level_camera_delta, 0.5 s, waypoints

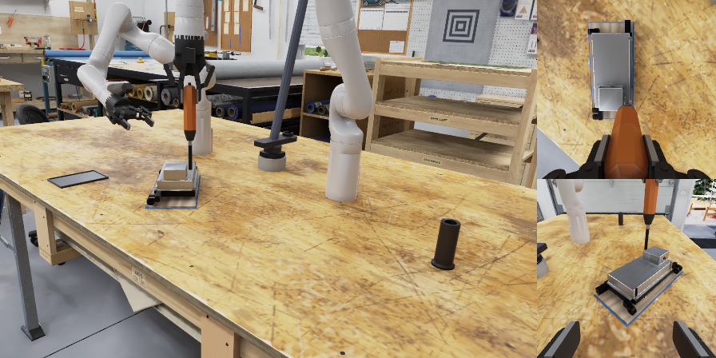R -413 293 1429, 71 39 -58, -63 0 -77, 85. L -202 152 1172, 0 100 0, 99 0 11, 32. Camera 1203, 1 31 95, 100 -5 0

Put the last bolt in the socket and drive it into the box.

R500500500 L500504500500500500468
